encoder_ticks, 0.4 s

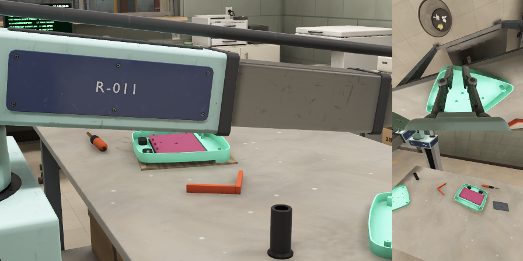R joints 3 82 204 204 4 -83 -76, 905 -38 59, 0 8 -100, -95 30 3, 20. Torso joints 675. Base. Camera 68 -632 473, 39 89 -23, 91 -41 -1
2087,2982,204,204,2089,1109,1178,20,675,0,0,2048

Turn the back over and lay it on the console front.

2156,2963,215,215,2331,1075,1284,26,675,0,0,2048
